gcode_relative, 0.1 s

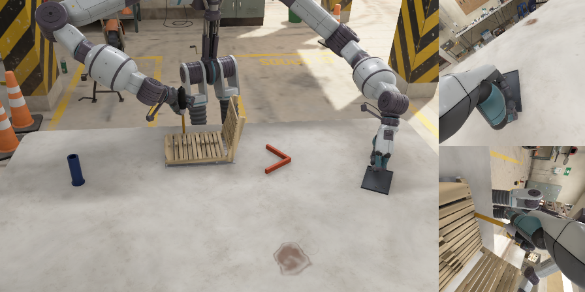R 292 -214 156, 31 84 -44, -95 27 -15, 0, tips 86 117 98, 31 58 100, 7 49 87. L 787 290 20, -11 -5 -99, -83 56 6, 2, tips 24 -42 133, 27 -74 135, 9 -54 93. Base. Camera 1711 -815 966, -75 37 -54, 44 90 0

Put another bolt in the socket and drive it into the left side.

T2 G91 G1 X-0.9 Y-1.4 Z-3.2 A0.0 B0.0 C0.0 S1.6
